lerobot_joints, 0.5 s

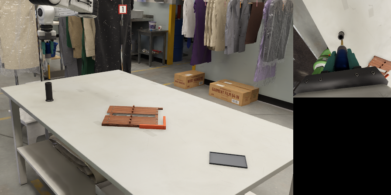R joints -27 78 -93 74 -100 84 22, 538 511 302, -2 -1 -100, 98 -18 -2, 34. Torso joints 604. Base. Camera -189 -1248 644, 61 72 -32, 77 -64 3
{"j1.pos": -27.2, "j2.pos": 78.1, "j3.pos": -92.6, "j4.pos": 73.5, "j5.pos": -99.8, "j6.pos": 84.3, "j7.pos": 21.9, "grip.pos": 36, "t1.pos": 604.1, "forward.pos": 0.0, "left.pos": 0.0, "turn_left.pos": 0.0}

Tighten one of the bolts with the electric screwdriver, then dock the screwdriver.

{"j1.pos": -31.7, "j2.pos": 72.9, "j3.pos": -95.4, "j4.pos": 65.1, "j5.pos": -103.5, "j6.pos": 78.3, "j7.pos": 21.5, "grip.pos": 0, "t1.pos": 604.2, "forward.pos": 0.0, "left.pos": 0.0, "turn_left.pos": 0.0}
